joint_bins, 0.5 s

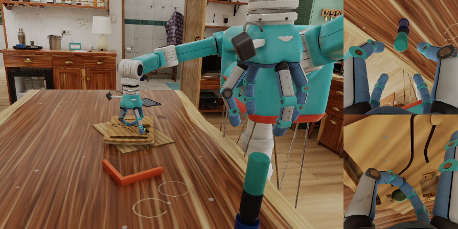R joints 77 17 -70 68 -105 87 39, 502 -23 808, 0 0 -100, -91 -42 0, 0, tips 0 -5 111, 88 0 115, 0 6 111, -89 0 113. L joints 74 118 -68 97 -68 99 1, 297 599 1052, -9 -3 -100, 100 3 -9, 69, tips 0 42 123, 42 0 123, 0 -41 123, -41 0 123. Torso joints 394. Base. Camera 477 953 1166, -12 -95 -30, -99 12 5

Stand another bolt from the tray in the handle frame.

129 125 128 125 128 127 128 0 128 128 128 128 128 128 128 128 128 128 128 128 128 128 128 128 128 128 128 140 128 128 128 128 128 128 128 128 128 128 128 128 128 128 128 128
